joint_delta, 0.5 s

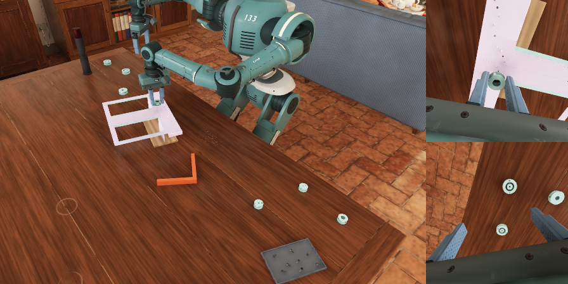R joints 95 104 -91 120 -89 94 -108, 289 -470 923, 0 0 -100, 82 57 0, 110. L joints 73 -4 -74 71 -111 100 145, 462 -86 868, -1 0 -100, 96 -27 -1, 28. Torso joints 340. Base. Camera 1012 866 1554, -51 -57 -64, -76 65 2

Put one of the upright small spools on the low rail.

L496506498498498494493497 B500500500
